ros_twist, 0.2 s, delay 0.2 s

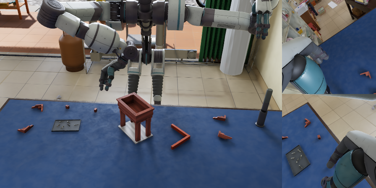R 506 -201 937, 67 -19 -72, -61 -69 -38, 13, tips 21 34 153, 23 81 155, 9 54 93. L 505 555 1298, -1 1 -100, -100 0 1, 119, tips 21 14 152, 30 -130 154, 6 -130 154. Base. Camera 1868 103 1803, -83 -6 -55, -7 100 0

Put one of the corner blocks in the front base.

right_twist: {linear: {x: -0.065, y: -0.066, z: -0.116}, angular: {x: -0.27, y: 0.85, z: 0.78}}
right_gripper: {position: 0.013}
right_thumb: {thumb_x: 0.000, thumb_y: 0.000, thumb_z: 0.000}
right_index: {index_x: 0.000, index_y: 0.000, index_z: 0.000}
right_middle: {middle_x: 0.000, middle_y: 0.000, middle_z: 0.000}
left_twist: {linear: {x: 0.000, y: 0.000, z: 0.000}, angular: {x: 0.00, y: 0.00, z: 0.00}}
left_gripper: {position: 0.119}
left_thumb: {thumb_x: 0.000, thumb_y: 0.000, thumb_z: 0.000}
left_index: {index_x: 0.000, index_y: 0.000, index_z: 0.000}
left_middle: {middle_x: 0.000, middle_y: 0.000, middle_z: 0.000}
cmd_vel: {linear: {x: 0.000, y: 0.000}, angular: {z: 0.00}}
